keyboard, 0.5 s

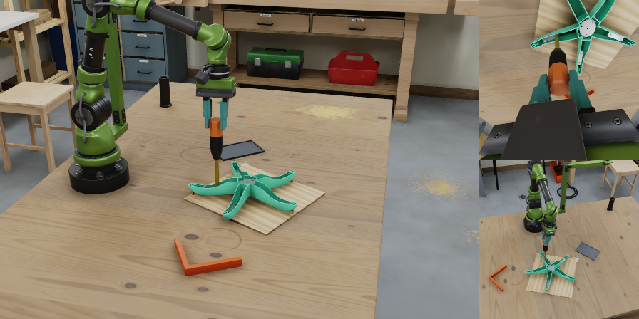R -66 589 1432, -3 99 -16, 98 0 -19, 31. Camera 809, 0 44 90, 100 1 0

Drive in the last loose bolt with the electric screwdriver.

> d15 r5 w5 k1 j4 x10
